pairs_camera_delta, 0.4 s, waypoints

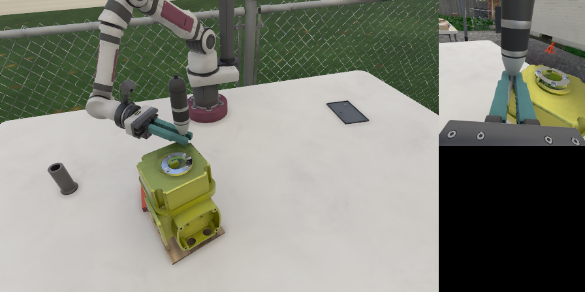R -79 -19 569, 91 35 -22, -40 60 -69, 10. Camera 561, -4 -76 -65

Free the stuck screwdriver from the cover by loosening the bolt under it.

position x=+1 y=-1 z=+0 rotation rx=+0.2 ry=-7.3 rz=-7.0 grip=-10
